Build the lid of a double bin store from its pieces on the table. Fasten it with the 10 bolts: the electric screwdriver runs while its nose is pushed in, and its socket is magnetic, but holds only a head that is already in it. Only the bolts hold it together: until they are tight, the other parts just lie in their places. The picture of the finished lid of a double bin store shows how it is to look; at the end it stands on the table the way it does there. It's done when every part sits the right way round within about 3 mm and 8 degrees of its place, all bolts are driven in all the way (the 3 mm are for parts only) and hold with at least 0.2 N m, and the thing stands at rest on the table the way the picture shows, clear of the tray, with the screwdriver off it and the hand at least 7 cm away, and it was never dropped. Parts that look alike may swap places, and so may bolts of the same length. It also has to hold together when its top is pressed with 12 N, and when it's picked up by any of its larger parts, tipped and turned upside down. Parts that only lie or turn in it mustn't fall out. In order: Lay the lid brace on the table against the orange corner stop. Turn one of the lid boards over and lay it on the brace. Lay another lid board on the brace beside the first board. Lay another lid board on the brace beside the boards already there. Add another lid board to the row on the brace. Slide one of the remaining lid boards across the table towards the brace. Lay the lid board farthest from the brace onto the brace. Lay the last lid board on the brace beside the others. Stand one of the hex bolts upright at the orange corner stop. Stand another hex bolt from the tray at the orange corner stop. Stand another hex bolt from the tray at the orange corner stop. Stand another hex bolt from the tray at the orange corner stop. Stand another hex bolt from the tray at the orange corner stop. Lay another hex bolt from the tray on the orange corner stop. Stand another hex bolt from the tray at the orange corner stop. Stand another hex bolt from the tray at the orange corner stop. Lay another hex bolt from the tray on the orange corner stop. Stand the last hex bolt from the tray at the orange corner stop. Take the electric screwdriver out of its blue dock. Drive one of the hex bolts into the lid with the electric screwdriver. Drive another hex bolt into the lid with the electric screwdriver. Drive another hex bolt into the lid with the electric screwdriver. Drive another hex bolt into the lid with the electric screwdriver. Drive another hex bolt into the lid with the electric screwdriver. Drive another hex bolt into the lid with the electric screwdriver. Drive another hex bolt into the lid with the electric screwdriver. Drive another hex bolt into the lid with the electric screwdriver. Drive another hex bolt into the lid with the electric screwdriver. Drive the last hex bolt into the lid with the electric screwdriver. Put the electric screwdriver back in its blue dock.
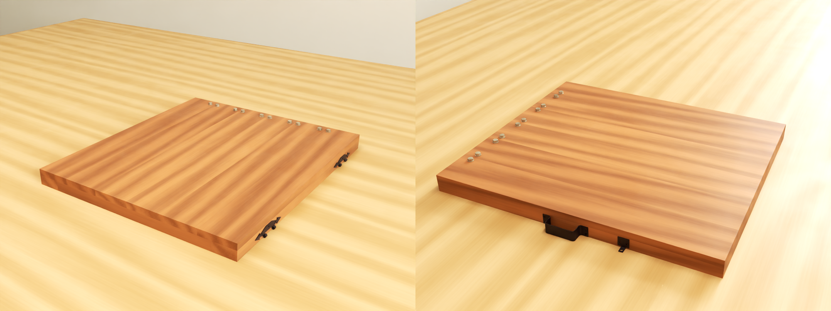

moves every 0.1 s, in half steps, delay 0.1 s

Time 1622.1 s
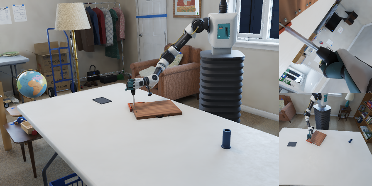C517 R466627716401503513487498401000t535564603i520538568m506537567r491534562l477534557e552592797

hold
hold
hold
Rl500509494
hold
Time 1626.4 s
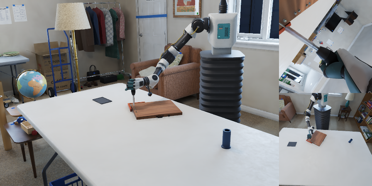C517 R466627716401503513487498401000t535564603i520538568m506537567r491534562l477534557e552593797

hold
hold
Rm499508490
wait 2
R504496500
R504494500
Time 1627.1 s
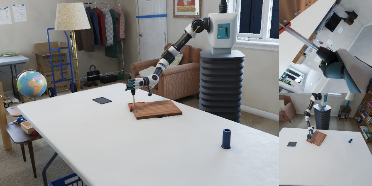C517 R466627716401503513487498401000t535564603i520538568m505537567r490534562l477534557e552593797

R504492502m500508490
hold
R502494500
R502496498
R502498498m501508490
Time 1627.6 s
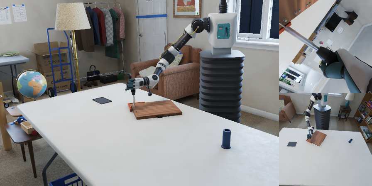C517 R466627716401502513487498401000t535564603i520538568m505537567r490534562l477534557e552593797

Rl500509495
R502500500
hold
hold
hold
hold
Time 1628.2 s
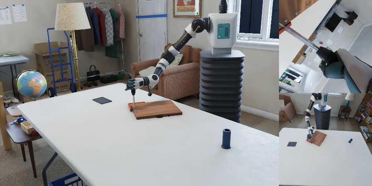C517 R466627716401503513487498401000t535564603i520538568m506537568r490534562l477534557e552593797

Ri502509489
hold
Rm500508489r500509490
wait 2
Rl500508494
hold
Ri501509489
R504498500
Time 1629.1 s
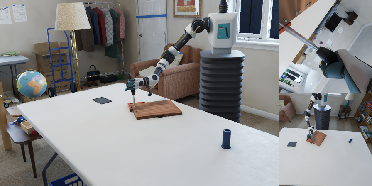C517 R466627716401503513487498401000t535564603i520538568m506537567r491534562l477534557e552593797

R504494500
R504492498
hold
Rr499509490
R502494500
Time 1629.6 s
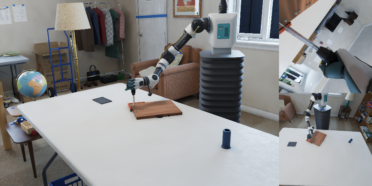C517 R466627716401503513487498401000t535564603i520538568m506537567r491534562l477534557e552593797

R502496500
R502498500m499509490
R502500500
Rl499509494
hold
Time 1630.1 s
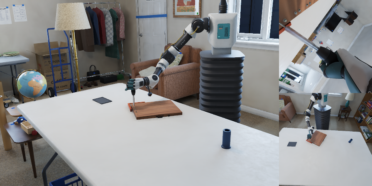C517 R466627716401502513487498401000t535564603i520538568m505537567r491534562l477534557e552593797

hold
R502494500
Rm500508490
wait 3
Rm501508490
hold
Rl500509494
hold
hold
R502500500
R502504500
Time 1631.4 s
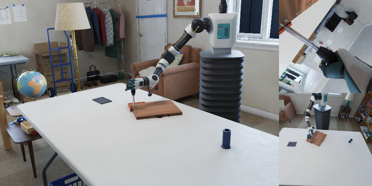C517 R466627716401502513487498401000t535564603i520538568m506537567r491534562l477534557e552593797

R502508500
R500508500m500508489
R500508500
R500506500
R502506502
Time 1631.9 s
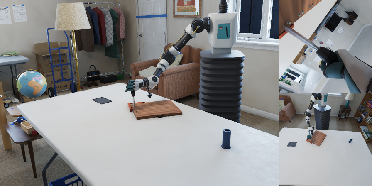C517 R465630716401503513487498401000t535564603i520538568m506537567r491534562l477534557e553593795

R502506500
hold
R502504502
R504504502i501509490
hold
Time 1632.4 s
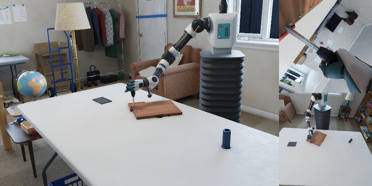C517 R465630716401504513487498401000t535564603i520538568m506537567r490534562l477534557e553593795

Rm499509490
hold
hold
R502504500
hold
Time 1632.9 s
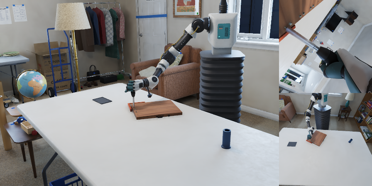C517 R465630716401504513487497401000t535564603i520538568m505537567r490534562l477534557e553594795

R504504500m500508490
R504504502
hold
Rm501509490
R504504502
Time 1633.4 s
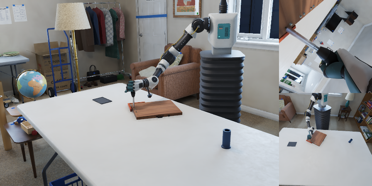C517 R465631716401504513487498401000t535564603i520538568m505537567r490534562l477534557e553594795

hold
R504506500
hold
hold
hold
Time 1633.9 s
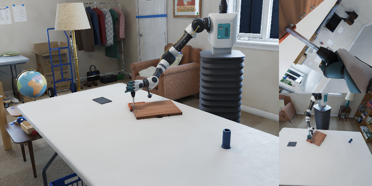C517 R465631716401504513487498401000t535564603i520538568m506537568r490534562l477534557e553594795

R504504502
hold
Rm500508489
hold
hold
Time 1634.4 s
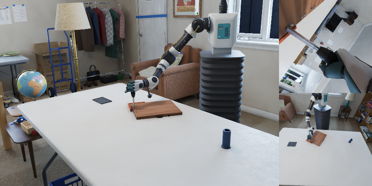C517 R465631716401504513487498401000t535564603i520538568m506537567r490534562l477534557e553594795

R502504502i502509490
hold
R504504500
R504504500
Rr500509489
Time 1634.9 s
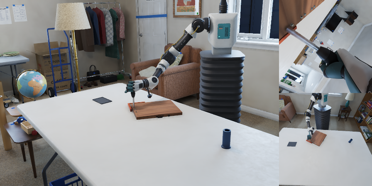C517 R465631716401504513487497401000t535564603i520538568m505537567r490534562l477534557e553594795

hold
hold
Rl500509495
R504504502r500509490
hold
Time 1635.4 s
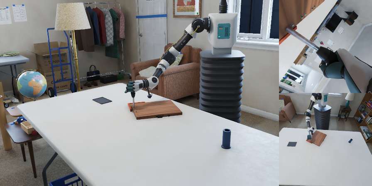C517 R465631716401504513487498401000t535564603i520538568m506537567r491534562l477534557e553594795

R504506502
hold
hold
Rl500509494
hold
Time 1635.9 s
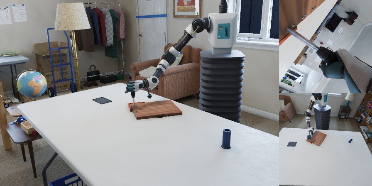C517 R465632716401504513487498401000t535564603i520538568m506537567r491534562l477534557e553594795

Ri501509489
R502504502
Rr499509489
hold
hold
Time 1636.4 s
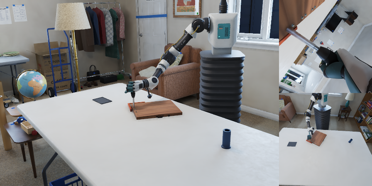C517 R465632716401504513487497401000t535564603i520538568m506537567r491534562l477534557e553594794

hold
hold
hold
hold
hold
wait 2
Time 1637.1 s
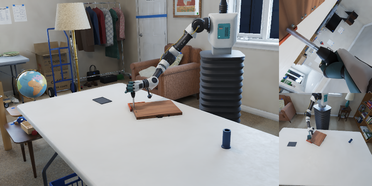C517 R465632716401504513487497401000t535564603i520538568m506537567r491534562l477534557e553594794

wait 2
R500504500502502500500
R492504497505500492500
R482506493507500484500
R473510490510500475500l499508494
R469516490512502471500
R469516490512502469500
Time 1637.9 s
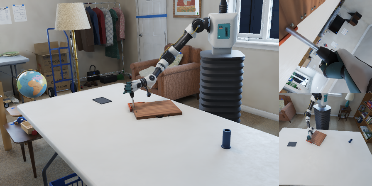C517 R460634715402517514487504401000t535564603i520538568m506537567r491534562l477534557e551592792

R471516492510500469500m500509490
R477514491508500473500
R484510493507500480500l500509494
R494502494
R500494498502498496500
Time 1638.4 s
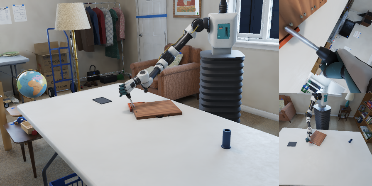C517 R453639713409538516488514402000t535564603i520538568m505537567r491534562l477534557e550592784

R504492500
hold
hold
Rl500509494
hold
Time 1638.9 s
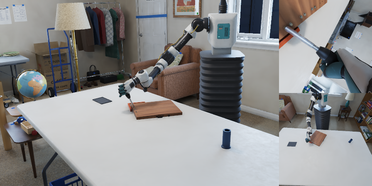C517 R453639712409538516489515402000t535564603i520538568m505537567r491534562l477534557e550592785

hold
hold
hold
hold
hold
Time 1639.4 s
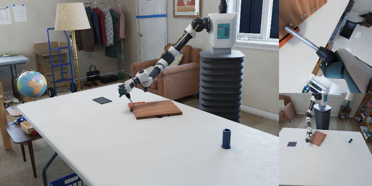C517 R454639712409538516489515402000t535564603i520538568m505537567r491534562l477534557e550592785

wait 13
Rr500509490
Rl500509495
Rm499508489
Rr499509490
hold
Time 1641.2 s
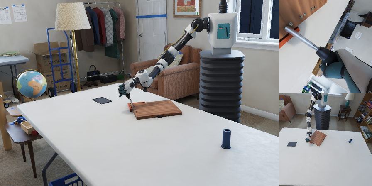C517 R453639712409538516489515402000t535564603i520538568m505537567r491534562l477534557e550592785

hold
Rm500508489
hold
hold
hold
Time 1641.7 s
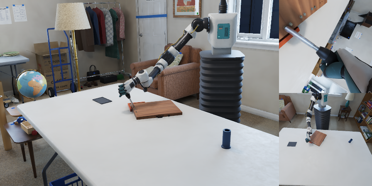C517 R453639712409538516489515402000t535564603i520538568m505537567r491534562l477534557e550592785

hold
hold
hold
hold
Rm501508489
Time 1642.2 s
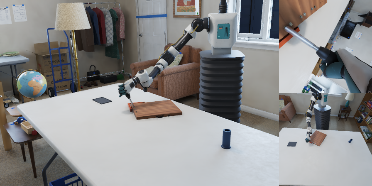C517 R453639712409538516489515402000t535564603i520538568m505537567r491534562l477534557e550592785

hold
hold
hold
Rl500508494
hold
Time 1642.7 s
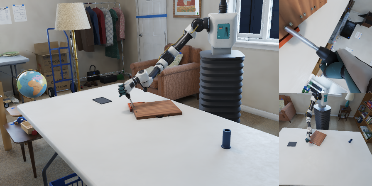C517 R453639712409538516489515402000t535564603i520538568m506537567r491534562l477534557e550592785

hold
hold
hold
Ri501509489m500509490
hold
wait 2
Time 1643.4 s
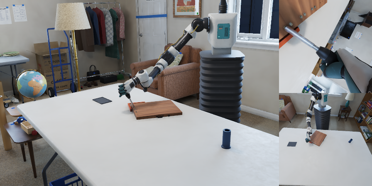C517 R453639712409538516489515402000t535564603i520538568m506537568r491534562l477534557e550592785

hold
Rm499508489
hold
hold
hold
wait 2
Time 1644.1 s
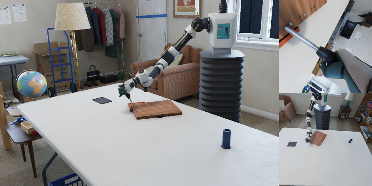C517 R453639712409538516489515402000t535564603i520538568m505537567r491534562l477534557e550592785

Rl499509495
Rm500509490
hold
hold
hold
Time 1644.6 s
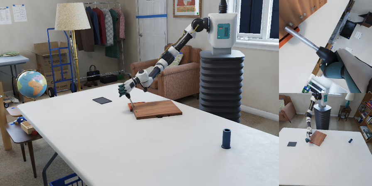C517 R453639712409538516489515402000t535564603i520538568m505537568r491534562l477534557e550592785

hold
Rm501508489
hold
Rl500509494
hold
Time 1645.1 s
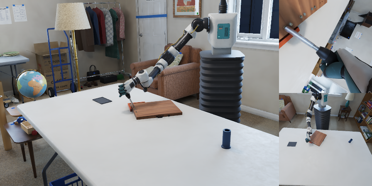C517 R453639712409538516489515402000t535564603i520538568m506537567r491534562l477534557e550592785

hold
hold
hold
Rr500509490
hold
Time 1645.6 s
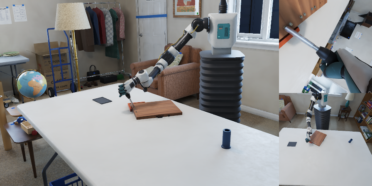C517 R453639712409538516489515402000t535564603i520538568m506537567r491534562l477534557e550592785

hold
Rm500508489
hold
hold
hold
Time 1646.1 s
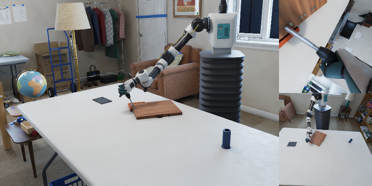C517 R453639712409538516489515402000t535564603i520538568m506537567r491534562l477534557e550592785

Rr499509490
R504494500m499509490
R508482501498500502500
R512468503496500506500
R511466511497500510500
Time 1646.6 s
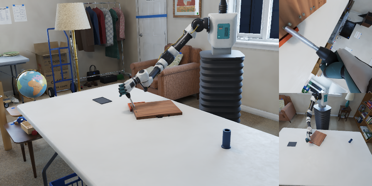C517 R454636712408536515489514402000t535564603i520538568m505537568r491534562l477534557e550591787

R509470519497500512500
R512474527495502518500
R516472533493502522500m500508489
R518476535492500525500
R520476535492500527500
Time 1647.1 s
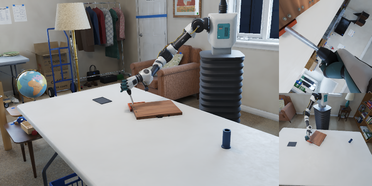C517 R457630719403521515486507401000t535564603i520538568m505537567r491534562l477534557e547588798

R520482531492500525500
R520486527493500520500
R515490521495500516500m501509490
R511494517495500514500
R509500513497500510500
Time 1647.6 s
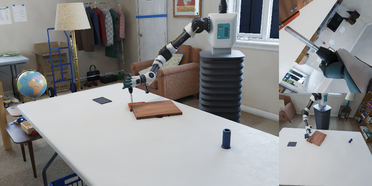C517 R461627726401505514486498401000t535564603i520538568m506537567r491534562l477534557e548587804

R507502512
R504500506500500502500
hold
hold
Rm500508489l500508494
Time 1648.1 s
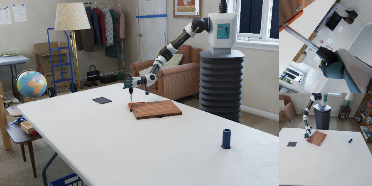C517 R461627727401502513487497401000t535564603i520538568m506537567r491534562l477534557e548587804

hold
hold
hold
Ri502509489
hold
hold
Rl500509494
hold
Rm499509490
hold
hold
Ri501509489
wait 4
Rm500508490
hold
R502496500
R500498498l500509495
R498500496m501509490
R498498496
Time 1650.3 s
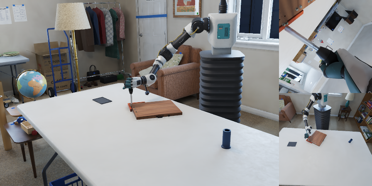C517 R461628727401502513487497401000t535564603i520538568m505537567r491534562l477534557e548588804

R498498496
R498496496
R498496494
R496496494
R496496494m500508489
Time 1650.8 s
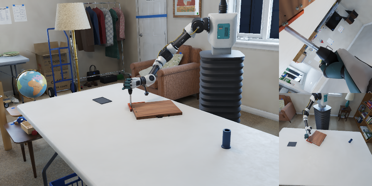C517 R460628726401502513486497401000t535564603i520538568m506537568r491534562l477534557e549588802

R498496496
R498496494
R498496494i501509490
R498496494
R498498496
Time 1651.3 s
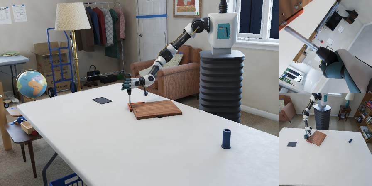C517 R458629725401502514486497401000t535564603i520538568m506537567r491534562l477534557e549589800

R498500498
R498500498m499508490
R500500498
R504500498
R504500500
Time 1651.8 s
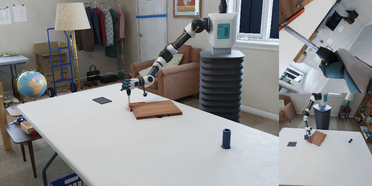C517 R457630724401502513487497401000t535564603i520538568m505537567r491534562l477534557e549589798

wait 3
Rl499508494
Rm500509490
hold
hold
R504496500m501508489
R506496500
R508496499
R508496499
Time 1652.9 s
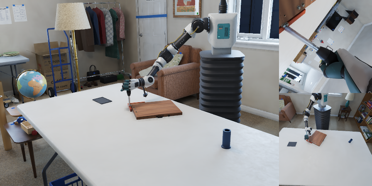C517 R458630724401502513487497401000t535564603i520538568m506537567r491534562l477534557e549590798

R506496498l500509495
R506494496
R506494496
R506494496i501509489
Rm500509490
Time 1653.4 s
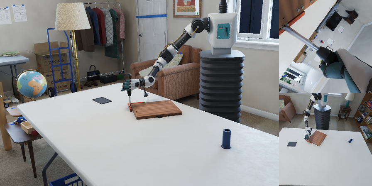C517 R459630724401502513486497401000t535564603i520538568m506537567r491534562l477534557e549590798

hold
Rl500509494
hold
hold
hold
hold
hold
Rm499508489
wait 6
Rm500509490
hold
hold
hold
hold
Rm501508489
hold
hold
Rr500509491
hold
hold
Rr500509490
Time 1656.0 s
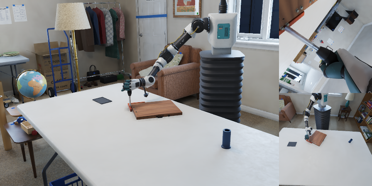C517 R459630723401502513487497401000t535564603i520538568m506537568r491534562l477534557e549590798

hold
Ri502509490
Rm500509490
Rr499509490
hold
hold
Ri501509489
Rm499508489
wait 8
Rm500508489
hold
hold
R502494498
R502488498
R502482500m501509490
R506480504
R510482505
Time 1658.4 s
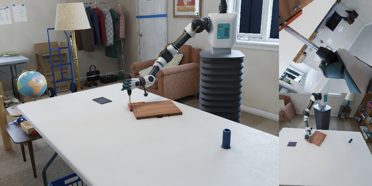C517 R459628724401502513486497401000t535564603i520538568m506537568r491534562l477534557e549589800

R514488505
R512492505
Rm500508489r499509489
hold
Rl499509495
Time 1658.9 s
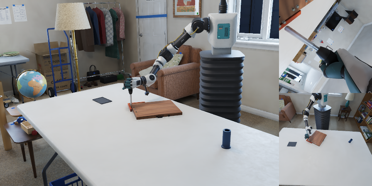C517 R461627725401502513487497401000t535564603i520538568m506537567r491534562l477534557e549588802

hold
hold
Ri501509489
hold
Rm499509489
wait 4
Rl500509494
hold
Rm500509490
hold
hold
hold
Rm501508489
hold
hold
Rl500509495
hold
R502496498
R502498496
R502498494m500509490r500509490
